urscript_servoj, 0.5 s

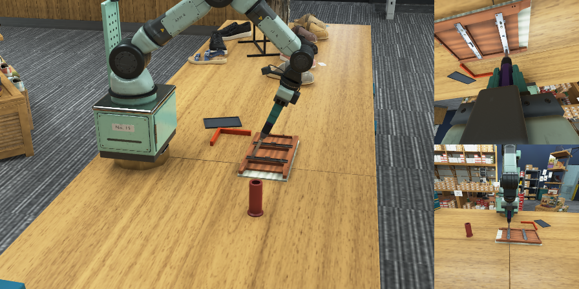R joints -7 48 -3 88 5 67 3, 461 21 187, -38 2 -92, -3 -100 -1, 27. Camera 688 -1697 901, -21 88 -43, 97 23 -1
servoj([-0.1148, 0.8322, -0.0453, 1.5349, 0.0887, 1.1696, 0.0510])
rq_move(181)

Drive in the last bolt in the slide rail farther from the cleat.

servoj([-0.1329, 0.7394, -0.0567, 1.6064, 0.0763, 1.0732, 0.0654])
rq_move(254)
